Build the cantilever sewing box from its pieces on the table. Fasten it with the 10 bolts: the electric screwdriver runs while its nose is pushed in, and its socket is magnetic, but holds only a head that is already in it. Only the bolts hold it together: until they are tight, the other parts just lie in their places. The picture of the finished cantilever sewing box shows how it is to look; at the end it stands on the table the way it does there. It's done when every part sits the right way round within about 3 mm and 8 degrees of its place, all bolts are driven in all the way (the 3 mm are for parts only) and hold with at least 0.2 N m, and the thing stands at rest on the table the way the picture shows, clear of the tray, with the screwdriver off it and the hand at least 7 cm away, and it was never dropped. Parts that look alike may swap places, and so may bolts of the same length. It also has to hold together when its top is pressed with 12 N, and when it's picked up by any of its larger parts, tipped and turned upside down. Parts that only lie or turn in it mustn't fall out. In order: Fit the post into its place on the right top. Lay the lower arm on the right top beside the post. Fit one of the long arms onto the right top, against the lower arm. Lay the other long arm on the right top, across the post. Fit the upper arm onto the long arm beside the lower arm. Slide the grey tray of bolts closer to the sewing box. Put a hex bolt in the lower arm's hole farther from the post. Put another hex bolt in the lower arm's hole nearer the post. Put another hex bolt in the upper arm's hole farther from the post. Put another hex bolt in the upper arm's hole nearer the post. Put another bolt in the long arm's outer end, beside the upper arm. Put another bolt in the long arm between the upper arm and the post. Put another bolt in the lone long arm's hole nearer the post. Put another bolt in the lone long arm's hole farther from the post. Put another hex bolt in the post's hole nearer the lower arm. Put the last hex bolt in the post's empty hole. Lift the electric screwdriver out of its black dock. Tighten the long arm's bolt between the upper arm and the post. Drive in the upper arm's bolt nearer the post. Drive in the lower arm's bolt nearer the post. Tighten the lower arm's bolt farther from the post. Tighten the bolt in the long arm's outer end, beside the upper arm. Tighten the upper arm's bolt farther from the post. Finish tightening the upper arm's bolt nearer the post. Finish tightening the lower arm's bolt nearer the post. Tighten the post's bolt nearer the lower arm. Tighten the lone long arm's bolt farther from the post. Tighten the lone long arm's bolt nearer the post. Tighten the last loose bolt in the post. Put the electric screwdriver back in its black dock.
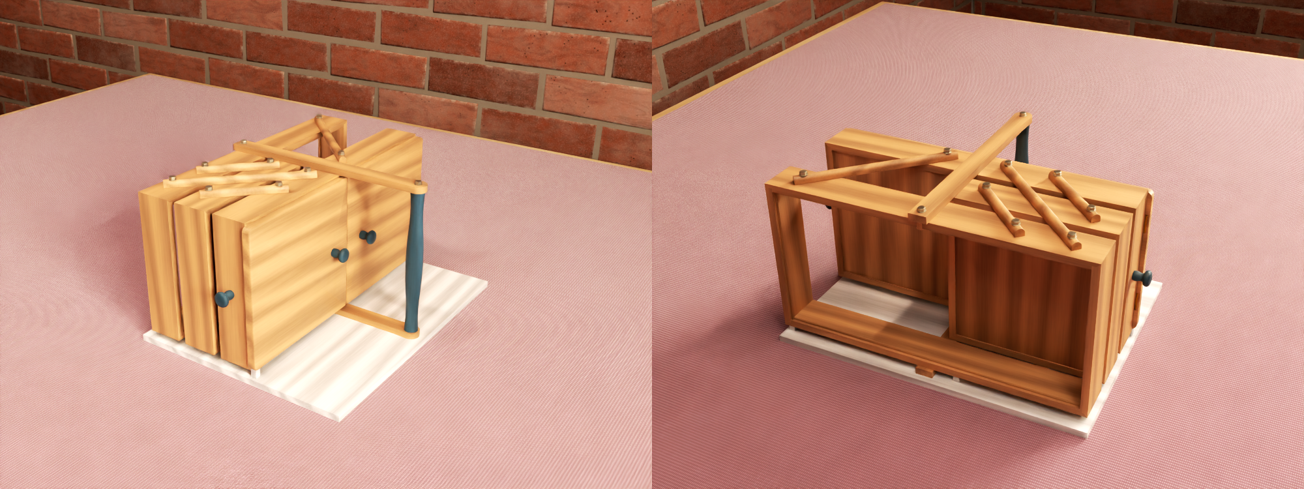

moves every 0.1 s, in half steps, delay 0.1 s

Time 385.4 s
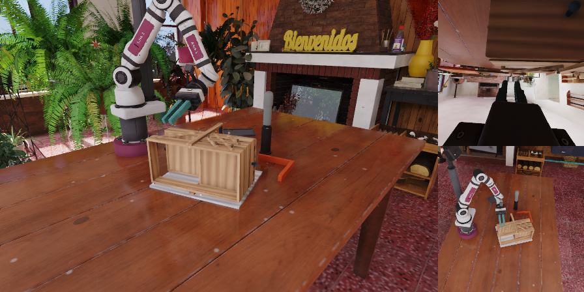C521 R462551434454541421586496448014

hold
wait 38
R504490509503498499500
R513472526509494500500
R524470551515486502500
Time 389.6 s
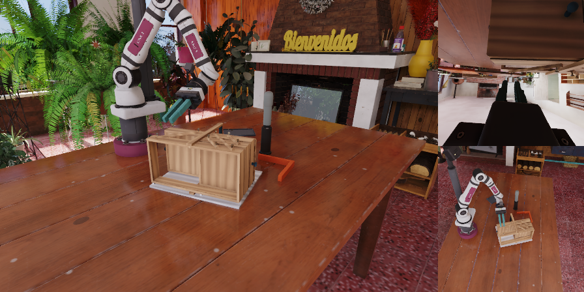C521 R463549435455542421586497449014

R534486574521480503500
R540504592526478503506
R544516596529476502500
R543524598531476502500
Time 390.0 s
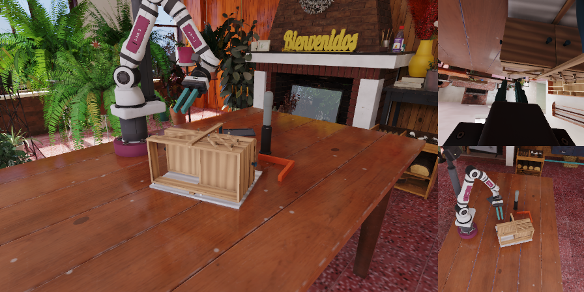C521 R470547451466554423593505462020

R543528598531476502500
R544532601531476502500
R544534601530476503500
R541536602531476502500
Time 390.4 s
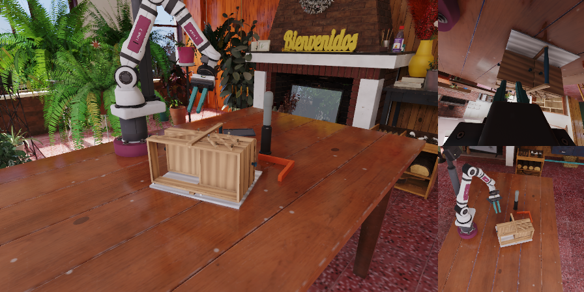C521 R479553472478568430597513481020

R539540601531476502500
R539540601531476502500
R541540602531478502500
R541540602531476502500
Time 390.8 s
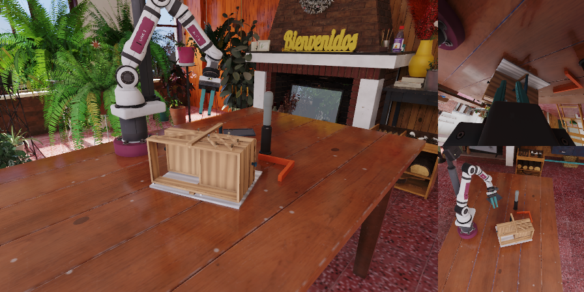C521 R487560493487580442599516501020

R538540602531476502500
R538540602530476501500
R538540602530476501500
R538540600532476500500
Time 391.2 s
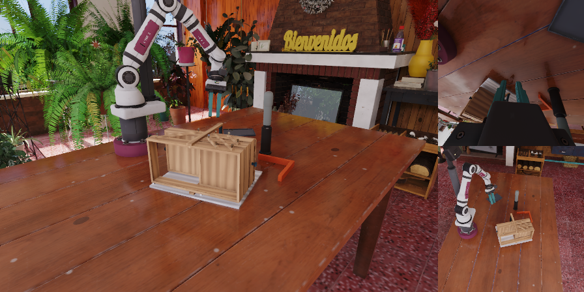C521 R496570516495591459596516523020

R538542600532476500500
R539544601531476502500
R538544600531476502500
R538544600531476502500
